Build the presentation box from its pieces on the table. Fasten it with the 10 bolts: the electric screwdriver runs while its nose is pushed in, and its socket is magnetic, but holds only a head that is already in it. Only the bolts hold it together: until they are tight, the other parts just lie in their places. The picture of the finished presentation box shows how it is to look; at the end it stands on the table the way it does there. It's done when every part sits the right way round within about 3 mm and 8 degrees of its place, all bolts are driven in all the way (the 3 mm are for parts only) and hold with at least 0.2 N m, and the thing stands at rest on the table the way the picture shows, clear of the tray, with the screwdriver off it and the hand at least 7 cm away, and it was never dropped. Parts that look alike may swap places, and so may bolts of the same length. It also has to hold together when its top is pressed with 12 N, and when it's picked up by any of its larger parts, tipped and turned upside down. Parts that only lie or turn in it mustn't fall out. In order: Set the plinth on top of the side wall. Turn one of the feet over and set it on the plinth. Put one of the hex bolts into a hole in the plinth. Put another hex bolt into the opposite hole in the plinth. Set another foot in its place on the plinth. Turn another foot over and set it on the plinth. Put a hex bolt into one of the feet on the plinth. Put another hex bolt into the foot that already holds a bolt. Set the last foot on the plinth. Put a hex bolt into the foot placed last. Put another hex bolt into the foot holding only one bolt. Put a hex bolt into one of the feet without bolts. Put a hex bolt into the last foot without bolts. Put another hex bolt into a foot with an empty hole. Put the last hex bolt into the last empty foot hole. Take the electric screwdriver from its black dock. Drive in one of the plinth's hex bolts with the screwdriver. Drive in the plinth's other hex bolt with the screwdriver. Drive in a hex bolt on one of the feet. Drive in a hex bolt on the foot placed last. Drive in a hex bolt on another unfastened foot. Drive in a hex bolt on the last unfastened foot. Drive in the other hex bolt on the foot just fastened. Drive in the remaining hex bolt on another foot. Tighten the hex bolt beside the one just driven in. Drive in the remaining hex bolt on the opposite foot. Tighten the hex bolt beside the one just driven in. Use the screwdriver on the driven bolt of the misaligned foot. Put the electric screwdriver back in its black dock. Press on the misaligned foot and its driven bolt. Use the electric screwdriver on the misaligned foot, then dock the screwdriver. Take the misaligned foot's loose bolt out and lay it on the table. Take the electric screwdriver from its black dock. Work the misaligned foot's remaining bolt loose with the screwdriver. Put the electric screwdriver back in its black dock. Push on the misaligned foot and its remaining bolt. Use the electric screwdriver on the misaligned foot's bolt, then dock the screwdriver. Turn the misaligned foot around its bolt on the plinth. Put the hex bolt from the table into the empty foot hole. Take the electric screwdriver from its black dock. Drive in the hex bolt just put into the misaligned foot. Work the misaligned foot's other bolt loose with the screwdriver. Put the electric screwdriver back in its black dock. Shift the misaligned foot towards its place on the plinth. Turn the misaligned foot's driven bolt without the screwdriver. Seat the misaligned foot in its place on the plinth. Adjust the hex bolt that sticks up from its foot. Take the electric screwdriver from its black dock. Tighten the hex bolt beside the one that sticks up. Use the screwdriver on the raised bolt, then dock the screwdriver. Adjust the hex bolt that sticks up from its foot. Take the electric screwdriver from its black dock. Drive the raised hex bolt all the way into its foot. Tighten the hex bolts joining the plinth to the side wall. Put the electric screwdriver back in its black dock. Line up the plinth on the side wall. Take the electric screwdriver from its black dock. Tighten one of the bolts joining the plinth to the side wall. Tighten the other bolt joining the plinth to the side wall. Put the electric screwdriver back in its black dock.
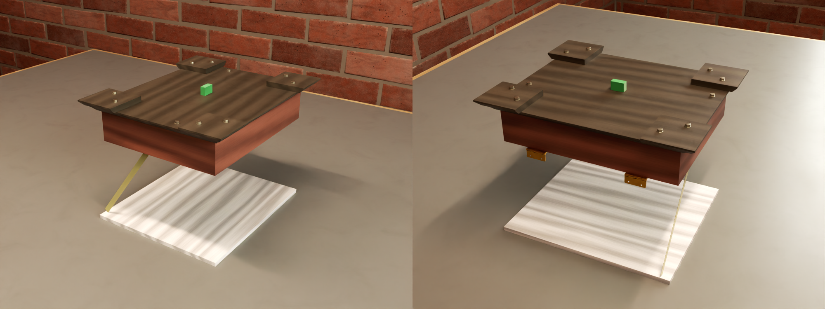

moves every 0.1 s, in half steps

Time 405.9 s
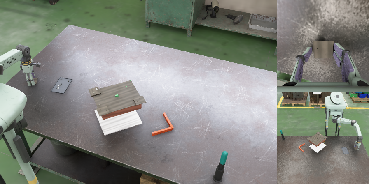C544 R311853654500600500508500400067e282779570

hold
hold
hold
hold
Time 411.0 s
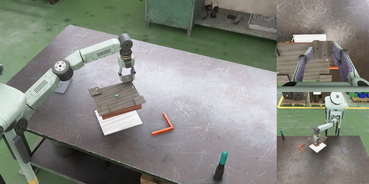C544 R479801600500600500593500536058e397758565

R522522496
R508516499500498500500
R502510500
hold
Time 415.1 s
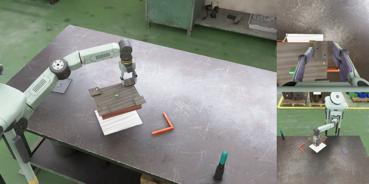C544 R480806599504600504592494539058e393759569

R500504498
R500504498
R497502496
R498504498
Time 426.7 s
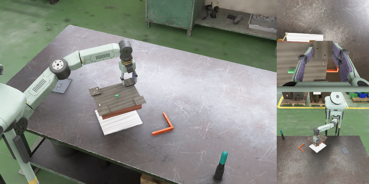C544 R480807599505600505590494542058e393759569

R502502500500506498500
R502502500500506500500
R500502502500500500500
R501504504500494500500
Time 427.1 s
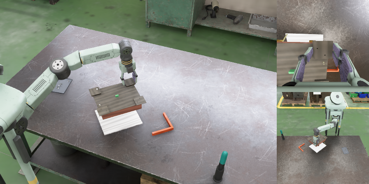C544 R481807599505600505591494540058e392759569

R500502502500494500500
R501504504
R503504504
hold
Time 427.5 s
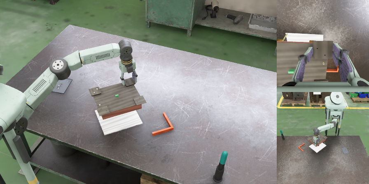C544 R480807600504600505591494542058e393759569

R504504501
R506504499500500498500
R504504499502502498500
R502504498
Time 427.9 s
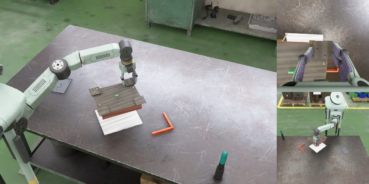C544 R481807599505600505591493541058e393759569

R500504498500502500500
R502502500500504500500
R504498497500506500500
R502496498500502500500
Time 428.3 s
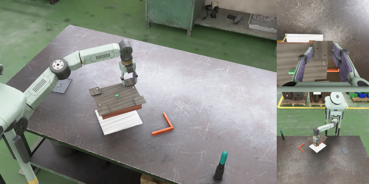C544 R481807599505600505592494538058e393759569

R500498498500494500500
R498500498
R500502498500496500500
R500504498
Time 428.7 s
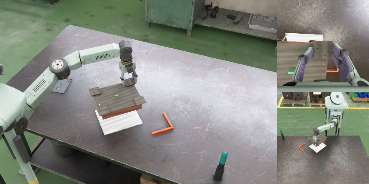C544 R481807599505600506591494542058e392758569

R500506498
R498506500
R498504500500502500500
R498504502500506500500
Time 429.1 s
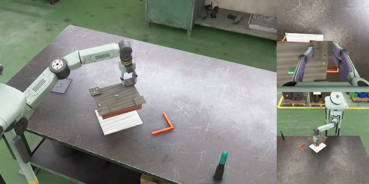C544 R480807599505600505591493541058e392758569

R500502502500508500500
R499502504500502500500
R498504502500496500500
R501504506500492500500
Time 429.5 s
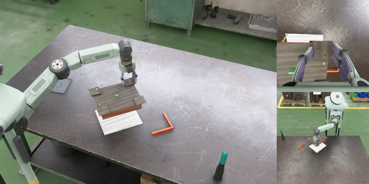C544 R480807600505600505591493541058e392759569

R501504504500498500500
R500504502500504500500
R500504502500506500500
R503504504
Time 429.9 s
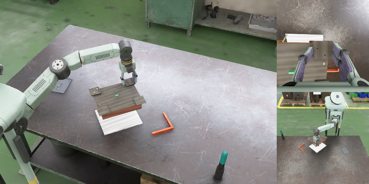C544 R481807600505600505592494539058e392759569

R504504501500498500500
R504504499500494500500
hold
R504504501500498500500
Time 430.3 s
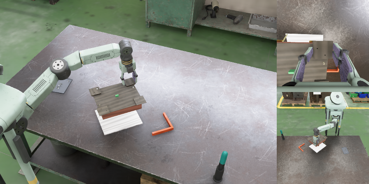C544 R481807600504600505591494540058e393759568

hold
R502504502
hold
hold
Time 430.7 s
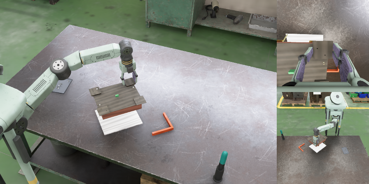C544 R481807599504600505592494540058e393759568

R504504501500498500514e501518508
R504504501500498500507
hold
R498502500
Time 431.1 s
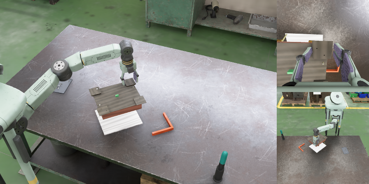C544 R481807600504600505591494540066e394761569

hold
hold
hold
hold
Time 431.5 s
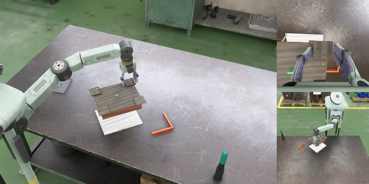C544 R481807600504600505591494541066e394761569

hold
hold
hold
hold
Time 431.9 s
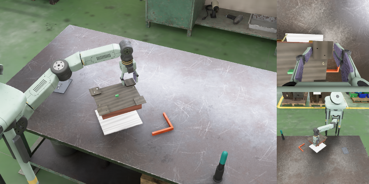C544 R481807600504600505591494541066e394761569

hold
hold
hold
hold
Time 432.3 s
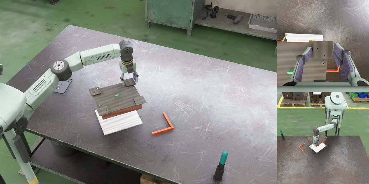C544 R481807600504600505591494541066e394761569

hold
hold
hold
hold
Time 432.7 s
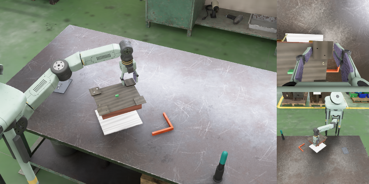C544 R481807600504600505591494541066e394761569

hold
hold
hold
hold
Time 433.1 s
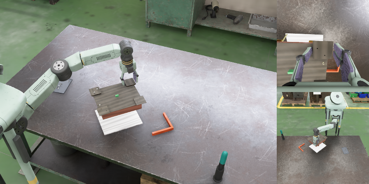C544 R481807600504600505591494541066e394761569

hold
hold
hold
hold
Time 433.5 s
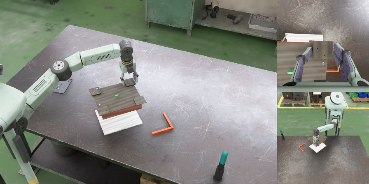C544 R481807600504600505591494541066e394761569

hold
hold
hold
hold
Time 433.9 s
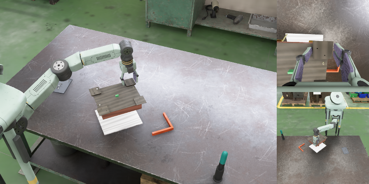C544 R481807600504600505591494541066e394761569

hold
hold
hold
hold
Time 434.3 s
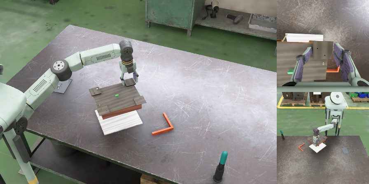C544 R481807600504600505591494541066e394761569

hold
hold
hold
hold
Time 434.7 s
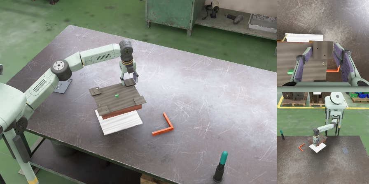C544 R481807600504600505591494541066e394761569

hold
hold
hold
hold
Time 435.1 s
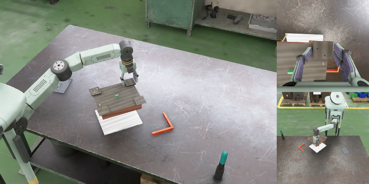C544 R481807600504600505591494541066e394761569

hold
hold
hold
hold
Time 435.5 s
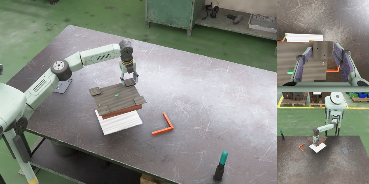C544 R481807600504600505591494541066e394761569

hold
hold
hold
hold
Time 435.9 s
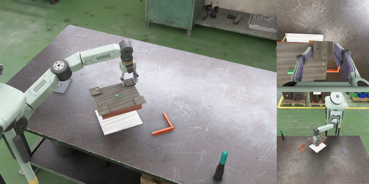C544 R481807600504600505591494541066e394761569

hold
hold
hold
hold
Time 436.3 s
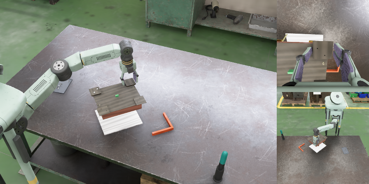C544 R481807600504600505591494541066e394761569

hold
hold
hold
hold
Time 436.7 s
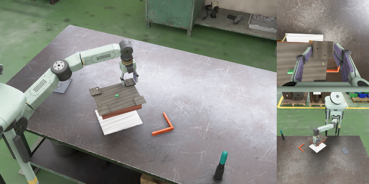C544 R481807600504600505591494541066e394761569

hold
hold
hold
hold
